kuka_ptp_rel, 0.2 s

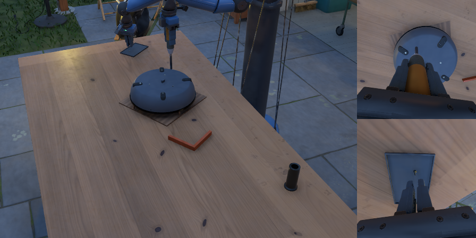R joints 40 21 46 -10 -71 113, 385 -521 806, -15 -9 -98, 50 -86 0, 10. L joints -32 22 86 0 -109 19, 489 -41 1029, -1 1 -100, 23 97 1, 34. Torso joints 845. Base. Camera 1604 1295 1855, -53 -61 -59, -75 66 -1

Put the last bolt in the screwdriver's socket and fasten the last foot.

R: PTP_REL {A1 -0.07, A2 1.80, A3 -5.06, A4 -0.21, A5 3.19, A6 0.68}
R: GRIP(9.8)
L: PTP_REL {A1 0.00, A2 0.04, A3 -0.08, A4 0.00, A5 0.03, A6 0.00}
L: GRIP(22.1)
